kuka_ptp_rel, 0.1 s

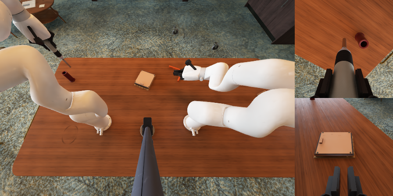R joints -7 -25 -6 167 80 63 -138, 377 -210 182, 36 84 -41, 92 -39 0, 10. L joints -10 -1 -24 98 0 83 0, 453 594 346, 0 -1 -100, -55 83 -1, 31. Camera -100 0 786, 42 0 -91, 0 -100 0

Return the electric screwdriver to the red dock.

L: PTP_REL {A1 -1.57, A2 2.09, A3 -1.26, A4 -1.03, A5 1.03, A6 -0.68, A7 -3.44}
L: GRIP(0.0)
